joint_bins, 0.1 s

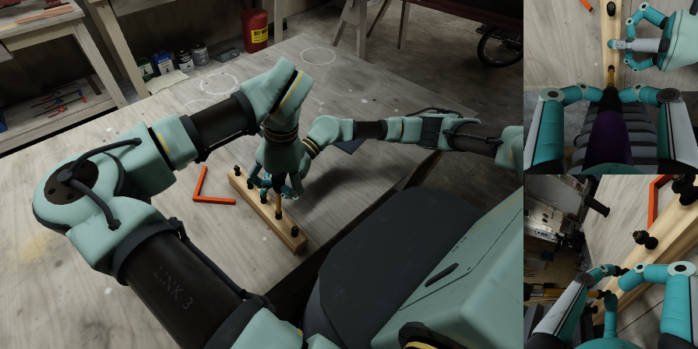R joints 46 35 -64 96 -83 51 -76, 468 22 96, -1 93 -37, 0 -37 -93, 10, tips 0 -1 147, 17 10 109, -16 10 108. L joints 93 19 -85 115 -125 116 -3, 401 31 204, 1 1 -100, 50 -87 0, 24, tips 0 20 132, 18 -10 133, -16 -10 133. Torso joints 338. Base. Camera 151 245 661, 51 -35 -78, -61 -79 -5

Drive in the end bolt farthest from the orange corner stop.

128 128 128 128 128 128 128 25 128 128 128 128 128 128 128 128 128 129 128 128 128 129 129 128 16 128 128 128 128 128 128 128 128 128 128 128 128 128
